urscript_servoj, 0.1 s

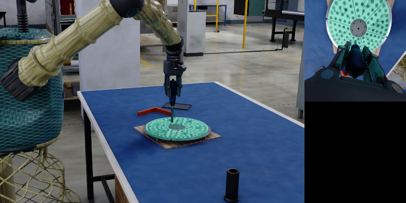R joints 130 21 51 104 -55 -63 -37, 696 -4 181, 0 2 -100, -99 -15 0, 34. Torso joints 513. Base. Camera 370 -1765 646, 12 95 -27, 99 -13 0
servoj([2.2764, 0.3642, 0.8903, 1.8223, -0.9556, -1.1046, -0.6476])
rq_move(178)
set_torso([0.513])
set_base([0.000, 0.000, 0.0000])

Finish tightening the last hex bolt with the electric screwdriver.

servoj([2.2785, 0.3634, 0.8920, 1.8204, -0.9529, -1.1079, -0.6489])
rq_move(200)
